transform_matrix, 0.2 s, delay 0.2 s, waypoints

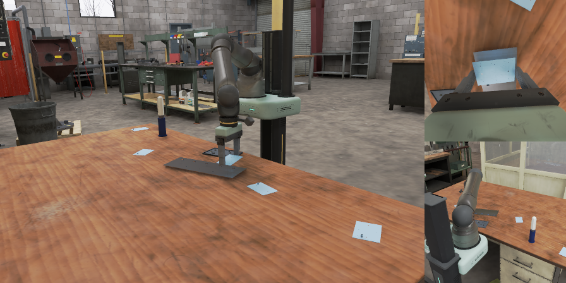R 552 433 818, 0 -1 -100, 95 32 0, 89. Base. Camera 1327 1376 1209, -58 -78 -26, -80 60 -3
matrix: -0.324 0.946 -0.002 0.552 0.946 0.324 -0.005 0.433 -0.004 -0.004 -1.000 0.818; gripper: 0.089
base: 0.000 0.000 0.000

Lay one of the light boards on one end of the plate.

matrix: -0.360 0.933 -0.002 0.553 0.933 0.360 -0.005 0.438 -0.004 -0.004 -1.000 0.804; gripper: 0.085
